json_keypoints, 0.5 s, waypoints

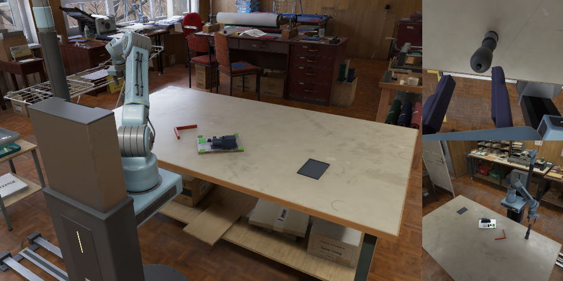R 502 476 1045, 24 7 -97, 31 -95 1, 47. Base. Camera -697 -812 1543, 75 49 -44, 53 -85 -2
{"arm": {"points": [473.1, 467.1, 1161.4, 491.8, 507.5, 1045.1, 512.8, 444.3, 1045.6]}, "base": [0.0, 0.0, 0.000]}

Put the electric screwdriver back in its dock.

{"done": true}
